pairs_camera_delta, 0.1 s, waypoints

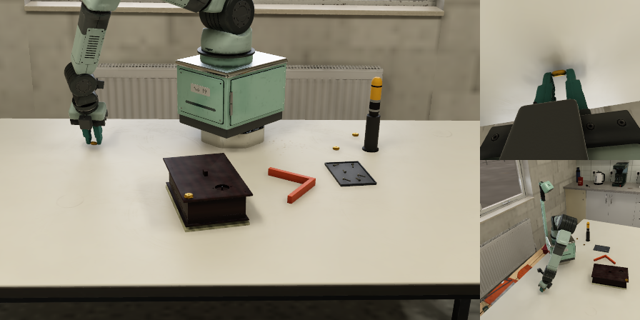R -418 -62 1961, 1 68 73, -100 -4 5, 20. Camera 710, 2 -93 -38

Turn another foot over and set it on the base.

position x=+1 y=+0 z=+5 rotation rx=-18.2 ry=-0.4 rz=+1.2 grip=-1
